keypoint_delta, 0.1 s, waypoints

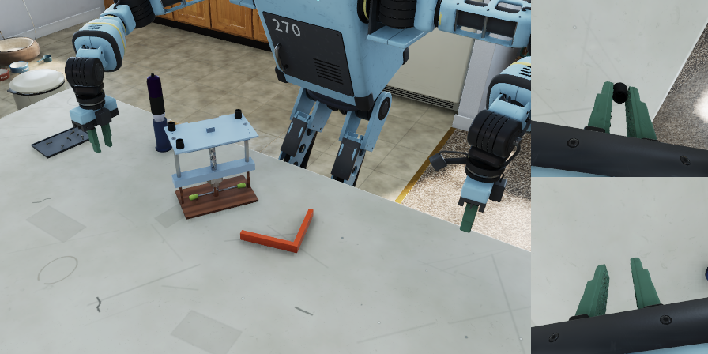R -442 701 1130, 0 100 0, 60 0 80, 27. L 401 669 768, 0 100 0, 50 0 87, 16. Base. Camera 762, -1 58 81, 100 1 0

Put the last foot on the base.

R500499500 L441458515492500487507501514 B500499500
